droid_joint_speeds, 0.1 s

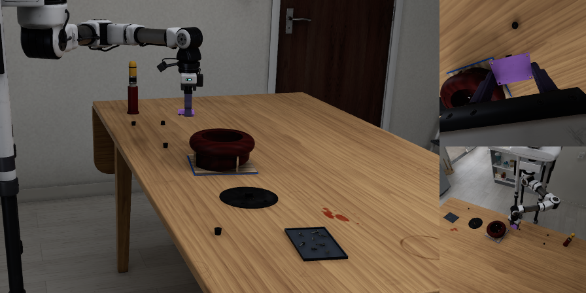R joints -63 86 89 119 92 93 139, 666 26 892, 0 0 -100, 26 97 0, 67. Torso joints 641. Base. Camera 143 -1780 1347, 32 90 -29, 95 -32 3

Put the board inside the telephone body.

[0.60, -0.01, -0.03, -0.22, -0.01, 0.00, -0.48, 0.44, -0.012, 0.000, 0.000, 0.00]
